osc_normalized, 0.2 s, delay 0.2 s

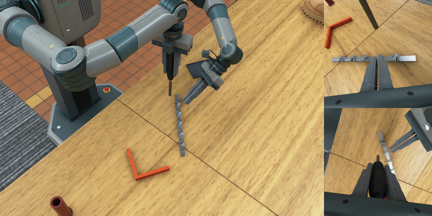R 586 42 247, 0 0 -100, 97 26 0, 28. L 638 92 69, -26 -69 -68, -81 53 -23, 4. Base. Camera 1058 -569 1020, -39 47 -79, 76 65 0

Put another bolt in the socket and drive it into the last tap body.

[0.005, -0.003, 0.008, 0.000, 0.000, 0.000, 0.70, -0.095, 0.283, -0.010, 0.120, -0.235, -0.295, 0.84, 0.000, 0.000, 0.000]
